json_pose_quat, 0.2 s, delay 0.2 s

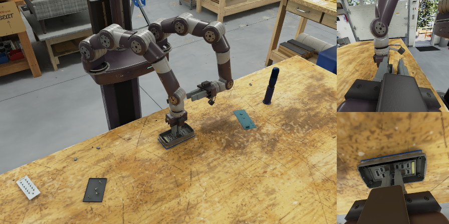R 474 24 794, -1 0 -100, 1 -100 0, 13. L 426 143 931, 1 -100 0, -97 -1 -26, 30. Base. Camera 1296 -536 1767, -65 41 -65, 53 85 0
{"right": {"position": [0.474, 0.024, 0.794], "rotation": [0.001, 1.000, 0.005, -0.007], "gripper": 0.013}, "left": {"position": [0.426, 0.143, 0.931], "rotation": [0.429, 0.432, -0.559, 0.563], "gripper": 0.030}, "base": [0.000, 0.000, 0.000]}

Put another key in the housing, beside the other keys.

{"right": {"position": [0.474, 0.023, 0.790], "rotation": [0.001, 1.000, 0.005, -0.006], "gripper": 0.000}, "left": {"rotation": [0.428, 0.432, -0.559, 0.563]}}
